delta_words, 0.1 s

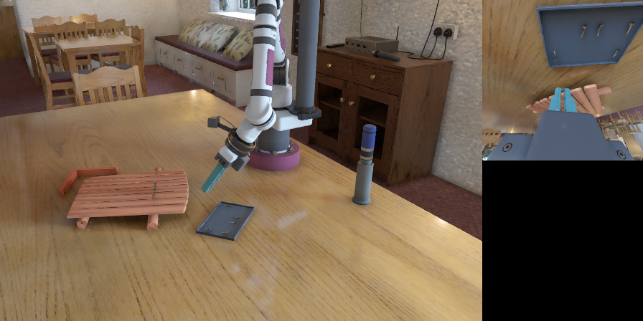R -91 490 939, -54 83 16, -44 -11 -89, 6. Camera 550, -1 41 91, 100 1 0

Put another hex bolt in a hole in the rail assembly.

R left 28 up 4 away 18 tipnear 8 cw 6 tipright 9 close 6
